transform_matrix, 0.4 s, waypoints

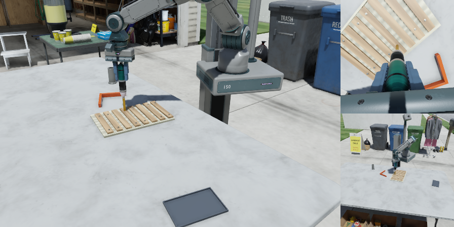R 169 -542 172, 0 0 -100, -35 -94 0, 29. Base. Camera 1304 -560 556, -88 17 -44, 20 98 0
matrix: 0.935 -0.354 -0.004 0.169 -0.354 -0.935 0.003 -0.542 -0.005 -0.002 -1.000 0.172; gripper: 0.029
base: 0.000 0.000 0.000

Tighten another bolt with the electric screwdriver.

matrix: 0.935 -0.354 -0.005 0.169 -0.354 -0.935 0.002 -0.542 -0.005 0.000 -1.000 0.169; gripper: 0.000
